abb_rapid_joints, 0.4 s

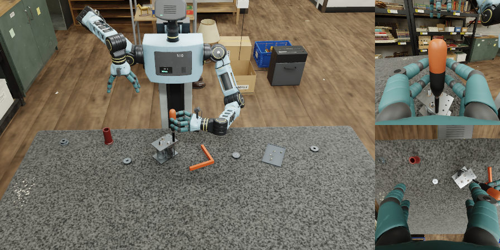R joints -9 142 32 109 -37 84 127, 389 -223 381, 0 0 -100, 0 100 0, 112, tips 19 -66 131, 19 66 131, -19 66 131, -19 -66 131. L joints 32 22 -27 86 119 -81 16, 453 4 239, -26 -97 -1, -97 26 0, 24, tips 19 20 130, 19 -20 130, -19 -20 130, -19 20 130. Torso joints 661. Base. Camera 1596 50 1146, -77 1 -63, 2 100 0
T_ROB_R: MoveAbsJ [-9.4,142.5,31.5,109.5,-37.0,84.4,126.8], vmax, fine, tool0;
T_ROB_R: g_MoveTo 111.7;
T_ROB_R: Set_thumb [18.6,-65.8,131.2];
T_ROB_R: Set_index [18.6,65.7,131.2];
T_ROB_R: Set_middle [-18.6,65.7,131.2];
T_ROB_R: Set_ring [-18.6,-65.7,131.2];
T_ROB_L: MoveAbsJ [31.7,21.7,-26.7,86.3,119.4,-81.4,16.1], vmax, fine, tool0;
T_ROB_L: g_MoveTo 24.1;
T_ROB_L: Set_thumb [18.5,19.9,130.3];
T_ROB_L: Set_index [18.6,-20.4,130.2];
T_ROB_L: Set_middle [-18.6,-20.4,130.3];
T_ROB_L: Set_ring [-18.6,19.7,130.3];
Set_torso [661.0];
Set_base [0.0,0.0,0.0];

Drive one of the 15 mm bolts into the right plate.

T_ROB_R: MoveAbsJ [-9.6,142.5,31.6,109.3,-37.0,84.4,126.7], vmax, fine, tool0;
T_ROB_L: MoveAbsJ [31.6,21.5,-26.9,85.6,119.3,-81.5,15.5], vmax, fine, tool0;
T_ROB_L: g_MoveTo 9.5;
T_ROB_L: Set_thumb [18.6,-1.3,122.2];
T_ROB_L: Set_index [19.6,14.5,111.3];
T_ROB_L: Set_middle [-18.6,15.6,110.3];
T_ROB_L: Set_ring [-18.6,-16.3,109.3];
